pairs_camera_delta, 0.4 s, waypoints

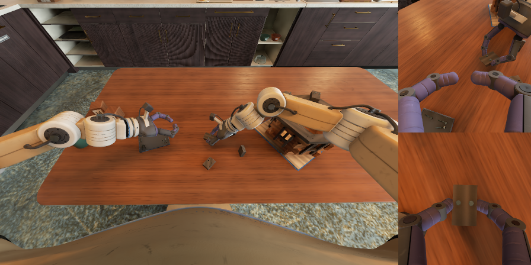R 53 21 619, -46 32 83, 42 -75 52, 27, tips 0 -22 145, 0 22 146. L -94 -37 515, 70 -14 70, 59 66 -46, 15, tips 0 16 130, 0 -16 131. Base. Head 0 55. Camera 582, 0 -57 -82

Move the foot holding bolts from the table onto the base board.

R: position x=+51 y=-32 z=-33 rotation rx=-0.5 ry=-2.0 rz=-3.7 grip=-15 thumb thumb_x=+0 thumb_y=+26 thumb_z=-12 index index_x=+0 index_y=-37 index_z=-20 | L: position x=+0 y=+0 z=+0 grip=+1 thumb thumb_x=+0 thumb_y=+0 thumb_z=+0 index index_x=+0 index_y=+0 index_z=+0 | base forward=+0 left=+0 turn_left=+0.0 | head pan=+0.1 tilt=+0.0
